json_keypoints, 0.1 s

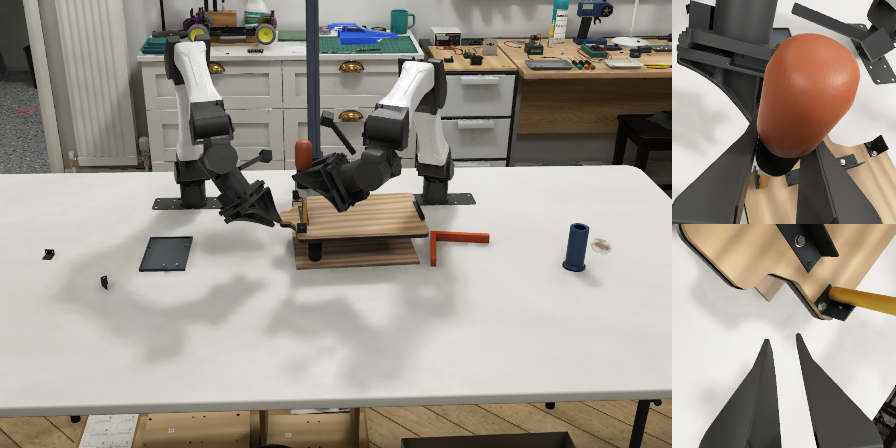R 377 -93 105, 22 56 -80, 34 73 60, 17. L 392 -37 215, -31 -84 -46, -94 33 2, 29. Camera 1876 -40 835, -90 5 -44, 5 100 0
{"right": {"points": [351.5, -159.9, 201.2, 371.0, -106.4, 94.0, 383.7, -79.2, 116.4]}, "left": {"points": [429.0, 63.3, 269.9, 369.1, -28.7, 215.5, 415.6, -45.2, 214.6]}}

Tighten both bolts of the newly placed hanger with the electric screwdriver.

{"right": {"points": [351.7, -160.0, 201.2, 371.1, -106.7, 93.8, 384.1, -79.1, 116.6]}, "left": {"points": [430.4, 62.7, 266.1, 374.8, -30.9, 211.8, 411.8, -44.0, 210.7]}}
